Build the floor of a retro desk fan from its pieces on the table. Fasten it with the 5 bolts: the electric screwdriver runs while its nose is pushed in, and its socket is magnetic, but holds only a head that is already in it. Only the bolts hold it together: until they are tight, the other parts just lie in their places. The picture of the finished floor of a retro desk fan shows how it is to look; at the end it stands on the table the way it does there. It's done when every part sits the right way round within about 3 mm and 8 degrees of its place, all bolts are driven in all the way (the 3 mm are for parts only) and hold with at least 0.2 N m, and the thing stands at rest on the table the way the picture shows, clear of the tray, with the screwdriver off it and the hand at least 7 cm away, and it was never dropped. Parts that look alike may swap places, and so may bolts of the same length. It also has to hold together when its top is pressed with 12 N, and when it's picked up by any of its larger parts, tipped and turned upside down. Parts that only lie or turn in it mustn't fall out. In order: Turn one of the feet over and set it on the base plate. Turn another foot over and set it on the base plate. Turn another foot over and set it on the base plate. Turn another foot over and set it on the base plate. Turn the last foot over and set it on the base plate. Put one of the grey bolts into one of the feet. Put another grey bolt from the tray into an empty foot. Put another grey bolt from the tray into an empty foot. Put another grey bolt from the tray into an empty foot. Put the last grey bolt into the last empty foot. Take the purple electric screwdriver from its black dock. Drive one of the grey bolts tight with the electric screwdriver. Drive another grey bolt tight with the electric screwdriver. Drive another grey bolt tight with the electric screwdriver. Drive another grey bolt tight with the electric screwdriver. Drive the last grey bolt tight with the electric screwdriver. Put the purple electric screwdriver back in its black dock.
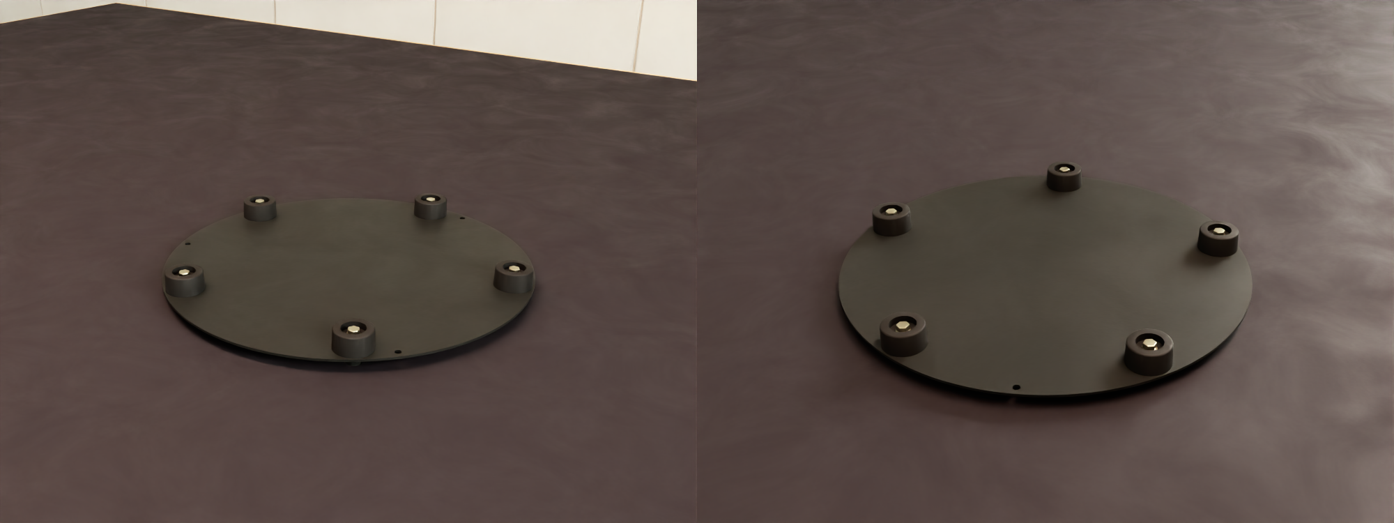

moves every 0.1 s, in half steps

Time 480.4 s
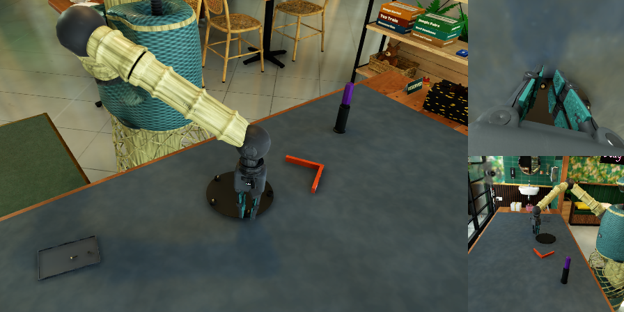C538 R517692443500600500402500518020e415580476

hold
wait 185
R500496500
R496490499497502501500
R485482497494512501500e487484508
R475478495494524501500
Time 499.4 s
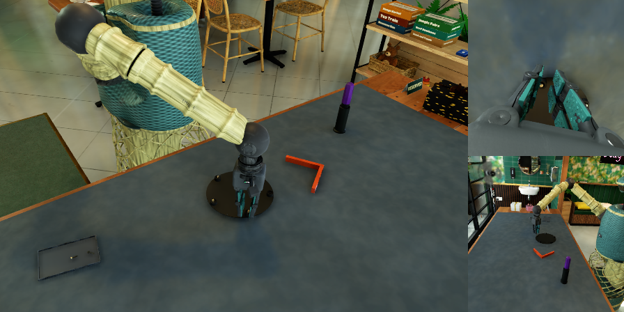C538 R516690442500600498402500522020e414578477

R457476488491536503500
R445476485487546505500
R438478485484554509500
R432484486485558512503
R431488484487560513500
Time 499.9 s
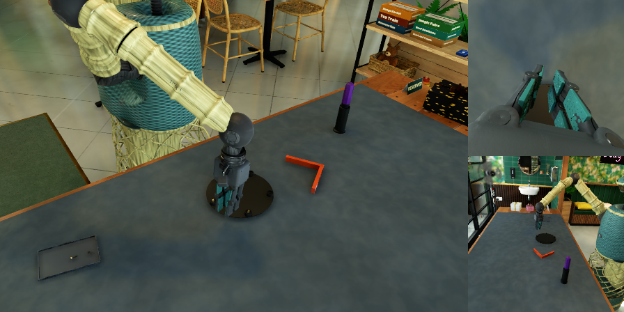C538 R501684438491599488422500562023e412565487

R431488484487560515495e520464538
R434488484489560517500
R435492485490560518500
R437494486492560519500
R439494487494560520500
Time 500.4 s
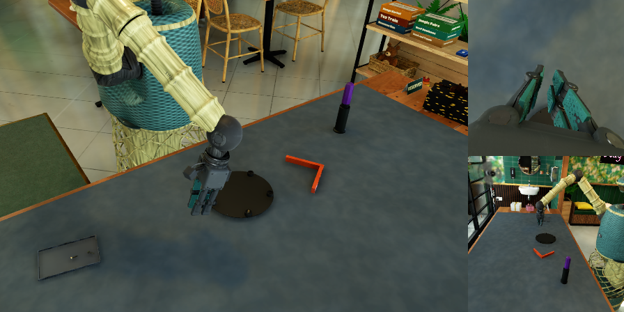C538 R482682434470595490468500595018e418558495

R440494488497560519500
R441496487498560521500e526514494
R442498485503560521500
R442500485505560521500
R441500484507560519500
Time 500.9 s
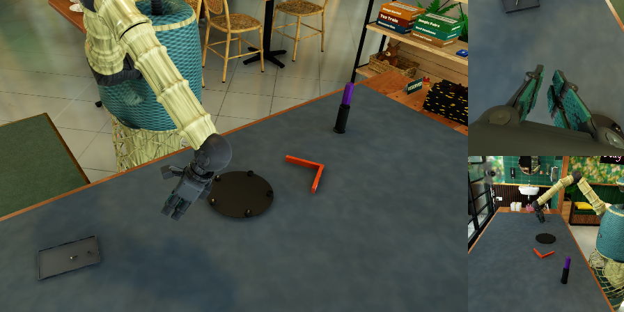C538 R467681431454588509520500598018e424561494

R442500485507560519500
R442500482509560518500
R441502480512560515500
R440504478513560513500
R440506481515560513500
